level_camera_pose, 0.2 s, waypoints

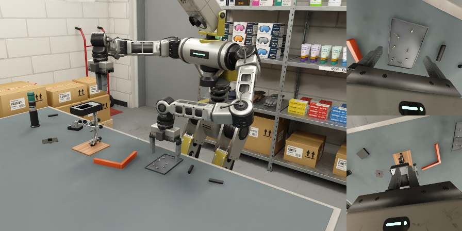R -310 323 1286, 0 100 0, 83 0 -55, 20. L -23 549 1096, 0 100 0, 85 0 -52, 110. Base. Camera 595, 1 33 94, 100 -2 0
R423581571500600500583500445020 L494637524500600500585500448110 B500500500

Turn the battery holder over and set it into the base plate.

L494635524500600500587500450110
